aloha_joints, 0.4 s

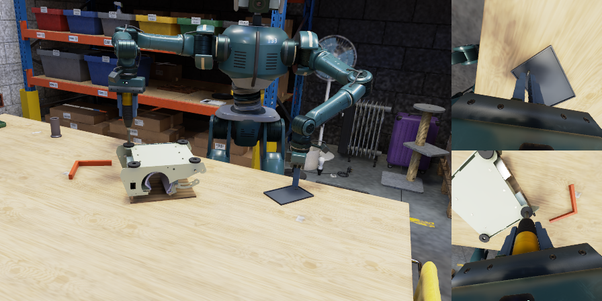R joints 105 72 -107 91 -86 88 18, 453 -443 242, 0 0 -100, 0 -100 0, 35. L joints 76 30 -106 85 -101 66 133, 478 148 31, 0 0 -100, 97 -26 0, 8. Torso joints 420. Base. Camera 1680 -133 579, -94 2 -35, 0 100 6
[1.326, 0.530, -1.848, 1.477, -1.763, 1.155, 2.326, 0.07, 1.835, 1.253, -1.860, 1.585, -1.494, 1.528, 0.322, 0.32, 0.420, 0.000, 0.000, 0.000]

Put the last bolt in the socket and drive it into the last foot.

[1.326, 0.528, -1.847, 1.474, -1.762, 1.155, 2.325, 0.08, 1.825, 1.251, -1.864, 1.581, -1.492, 1.518, 0.319, 0.00, 0.420, 0.000, 0.000, 0.000]
